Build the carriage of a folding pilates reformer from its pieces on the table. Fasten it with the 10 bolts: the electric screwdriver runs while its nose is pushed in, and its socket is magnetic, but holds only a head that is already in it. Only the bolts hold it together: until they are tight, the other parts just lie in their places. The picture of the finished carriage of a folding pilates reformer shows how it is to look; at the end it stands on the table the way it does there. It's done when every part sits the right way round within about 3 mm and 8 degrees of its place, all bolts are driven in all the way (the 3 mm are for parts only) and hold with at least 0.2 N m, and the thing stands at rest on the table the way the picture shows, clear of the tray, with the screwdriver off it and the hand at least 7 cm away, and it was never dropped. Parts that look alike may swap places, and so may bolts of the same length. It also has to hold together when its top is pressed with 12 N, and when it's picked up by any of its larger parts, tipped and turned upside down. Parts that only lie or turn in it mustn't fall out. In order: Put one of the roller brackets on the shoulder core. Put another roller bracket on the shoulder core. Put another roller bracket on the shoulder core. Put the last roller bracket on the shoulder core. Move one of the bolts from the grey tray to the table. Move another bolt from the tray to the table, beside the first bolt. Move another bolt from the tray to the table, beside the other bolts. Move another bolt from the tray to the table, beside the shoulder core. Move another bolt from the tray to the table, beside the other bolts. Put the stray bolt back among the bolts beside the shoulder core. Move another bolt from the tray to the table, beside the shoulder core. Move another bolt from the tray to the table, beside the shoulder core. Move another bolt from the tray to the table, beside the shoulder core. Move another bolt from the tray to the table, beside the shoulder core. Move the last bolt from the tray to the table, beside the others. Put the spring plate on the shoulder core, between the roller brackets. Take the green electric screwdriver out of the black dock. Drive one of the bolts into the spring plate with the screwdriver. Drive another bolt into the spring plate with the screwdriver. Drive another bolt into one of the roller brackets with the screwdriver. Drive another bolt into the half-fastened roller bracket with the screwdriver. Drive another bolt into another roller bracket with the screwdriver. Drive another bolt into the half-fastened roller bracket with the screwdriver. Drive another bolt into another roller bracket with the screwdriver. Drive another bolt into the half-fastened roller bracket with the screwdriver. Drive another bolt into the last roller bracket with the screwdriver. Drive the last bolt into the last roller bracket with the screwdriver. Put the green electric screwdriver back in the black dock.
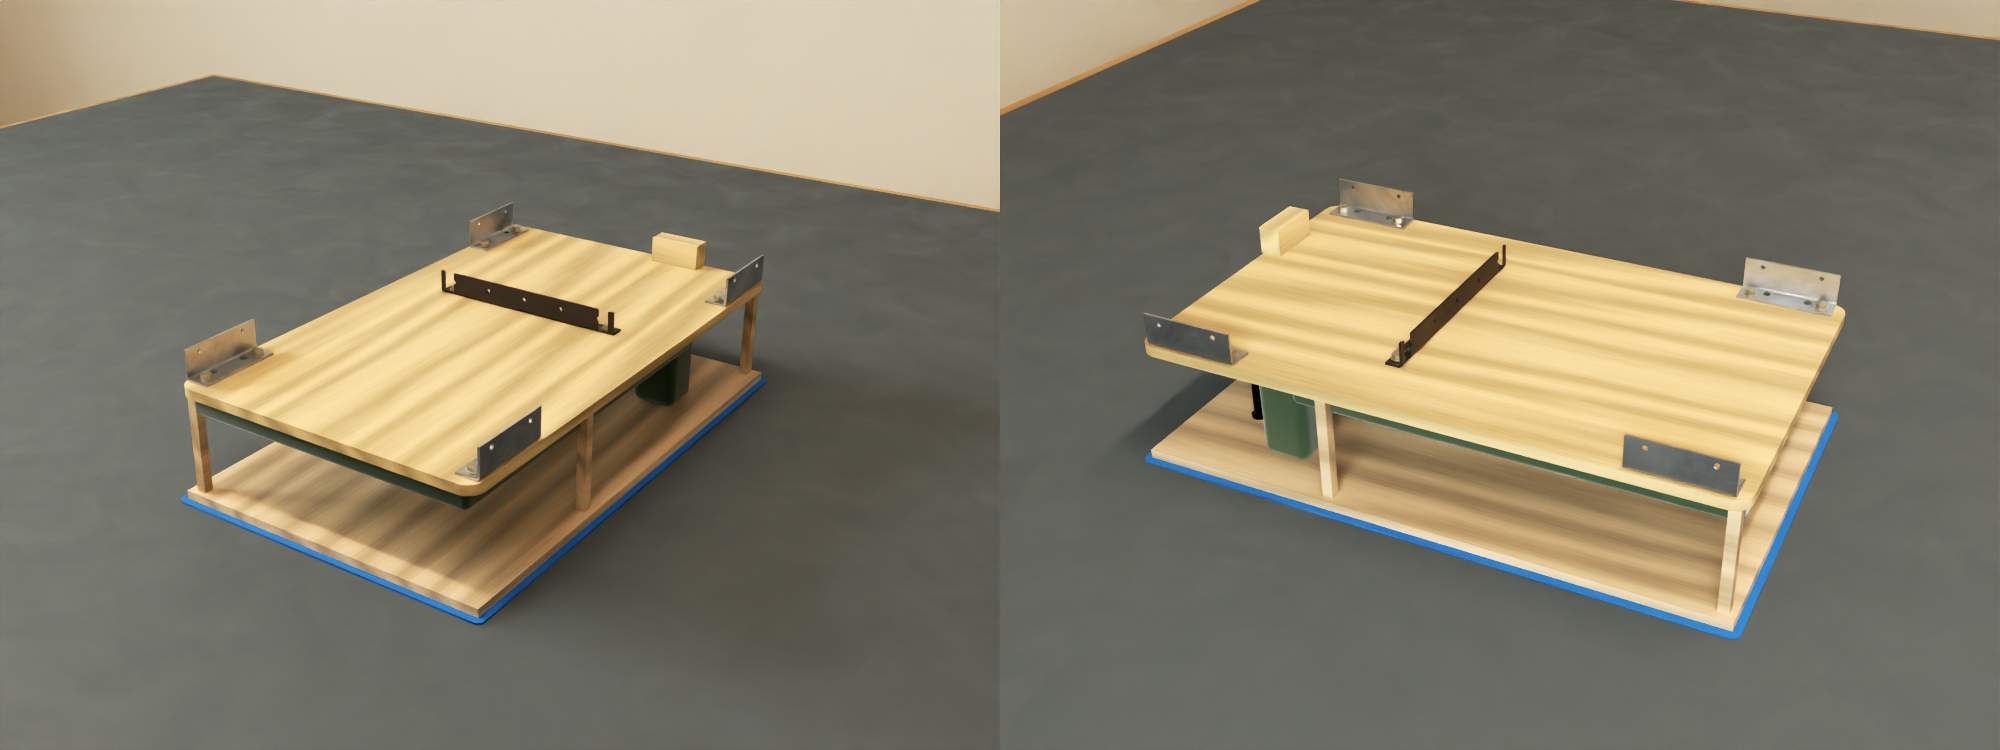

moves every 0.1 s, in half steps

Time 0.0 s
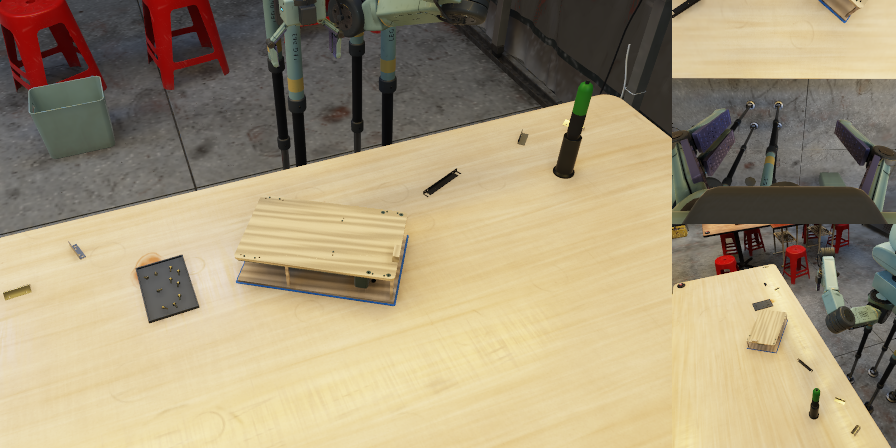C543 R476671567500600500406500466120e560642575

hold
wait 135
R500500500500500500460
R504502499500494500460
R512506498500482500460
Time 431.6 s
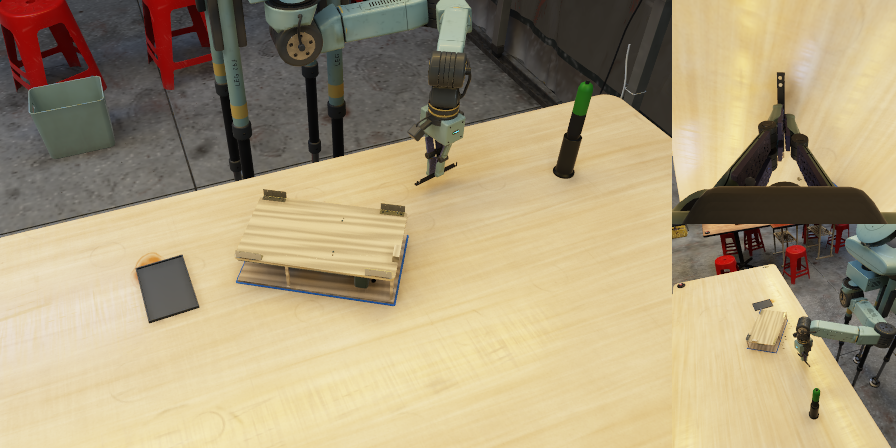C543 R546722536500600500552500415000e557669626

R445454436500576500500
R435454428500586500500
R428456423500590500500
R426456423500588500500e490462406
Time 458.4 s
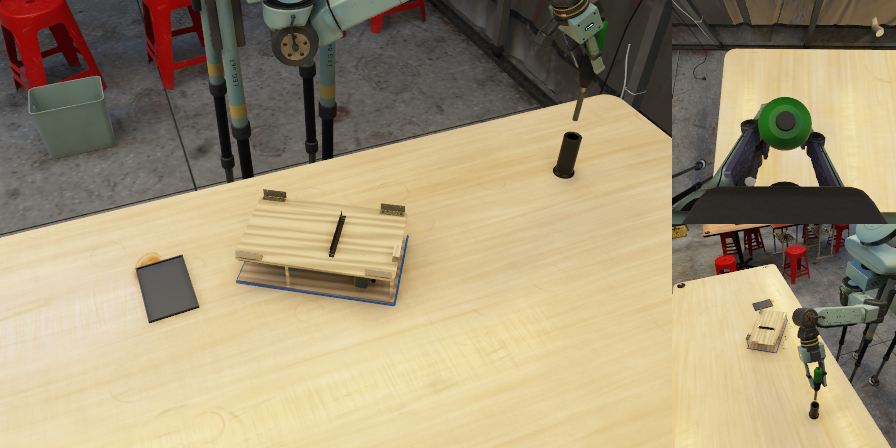C543 R619664547549585518534500406030e547640611

B498480500
B497476500
B496473500
B495469500
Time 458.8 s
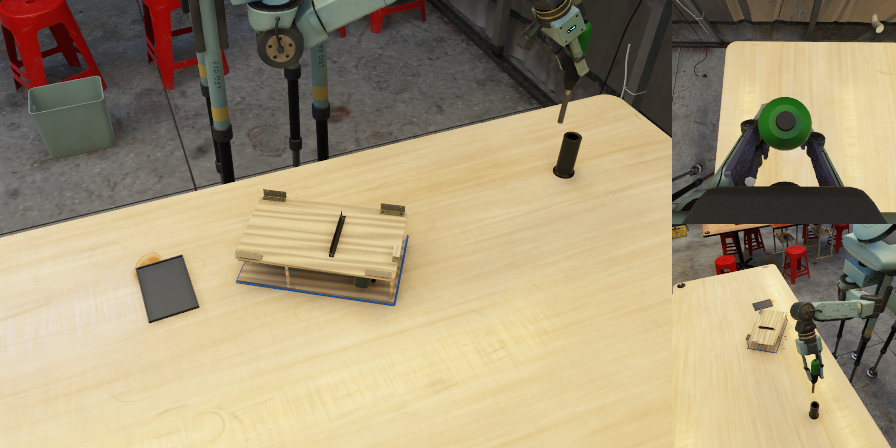C543 R610664545549585518534500406030e538640609

B495466500
B495462500
B495460501
B494458501
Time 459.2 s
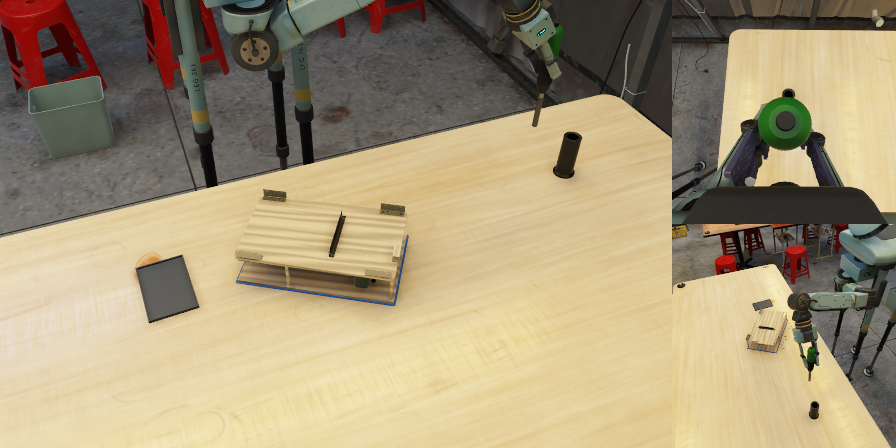C543 R595664542550585518534500406030e523640606

B493455500
B493455500
B494453500
B494455500
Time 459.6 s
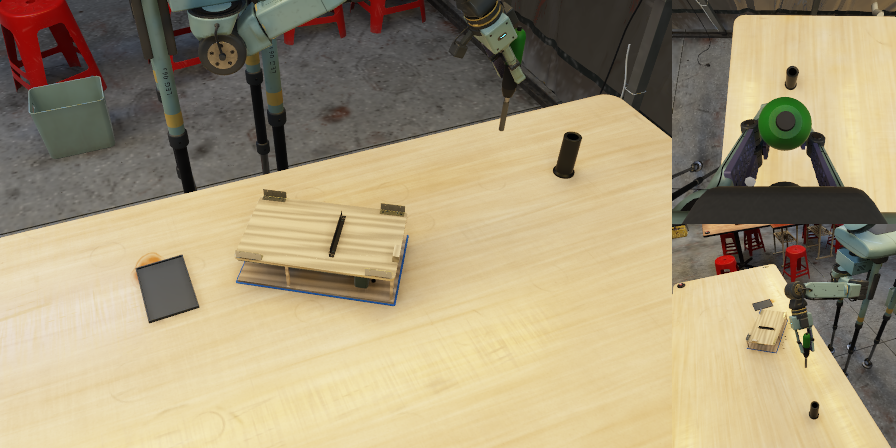C543 R577663539550585518534500406030e505640603

B494454500
B494455500
B494457500
B494459500
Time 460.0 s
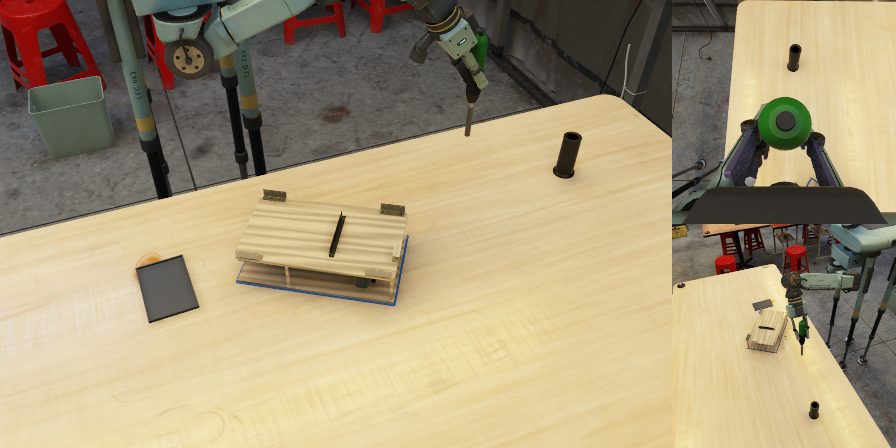C543 R558664534550585518534500406030e486640599

B494461501
B495462501
B495465500
B496469500
